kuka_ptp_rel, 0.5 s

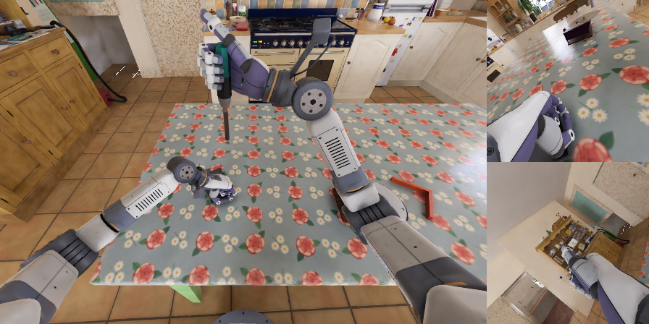R joints 50 14 -31 112 84 -41 70, 465 91 1259, -43 89 15, 90 41 16, 0, tips 66 94 80, 22 41 70, 5 39 67, -11 36 65, -27 36 65. L joints 36 32 -49 95 69 -64 -20, 500 68 761, -15 -8 -98, -45 89 0, 0, tips 18 -43 105, 20 -52 108, 6 -45 64, -10 -43 57, -22 -41 52. Torso joints 660. Base. Camera 130 0 1371, 68 0 -73, 0 -100 0

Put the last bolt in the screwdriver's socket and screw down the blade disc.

R: PTP_REL {A1 0.01, A2 -0.04, A3 -0.01, A4 -0.15, A5 0.09, A6 -0.01, A7 -0.14}
R: SET_ring({ring_x 0.4, ring_y -1.0, ring_z -0.8})
L: PTP_REL {A1 0.52, A2 -0.42, A3 0.22, A4 -2.74, A5 1.16, A6 0.29, A7 -2.39}
L: SET_thumb({thumb_x 3.0, thumb_y -17.7, thumb_z -13.3})
L: SET_index({index_x 3.8, index_y 15.6, index_z -13.0})
L: SET_middle({middle_x 0.0, middle_y 0.4, middle_z -0.8})
L: SET_ring({ring_x 0.3, ring_y 0.6, ring_z -0.3})
